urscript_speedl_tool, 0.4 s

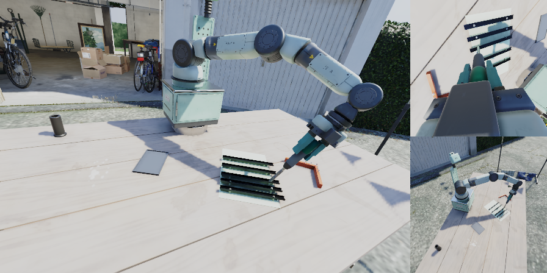R 354 298 512, -45 89 3, -89 -45 11, 34. Camera 451, 5 47 88, 99 -11 0

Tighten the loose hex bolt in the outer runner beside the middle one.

speedl(in_tool([0.000, -0.001, -0.011, -0.01, 0.00, 0.00]), a=5)
rq_move(254)
